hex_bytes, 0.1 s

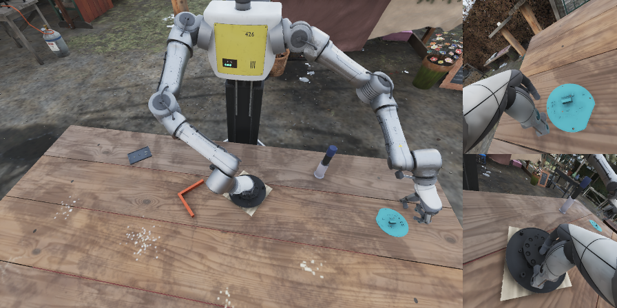R 23 838 463, -6 99 9, 93 3 37, 15, tips 16 28 122, 17 73 124, 7 47 79, -11 44 70. L 686 813 342, 0 100 0, -32 0 95, 19, tips 16 -26 123, 17 -75 124, 6 -47 80, -11 -44 71. Base. Camera 870, -2 78 63, 100 2 0

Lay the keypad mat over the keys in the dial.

7F6803803800800800DD4800800800800800800800800800800800800800800800800800800D2B800800800800800800800800800800800800800800800
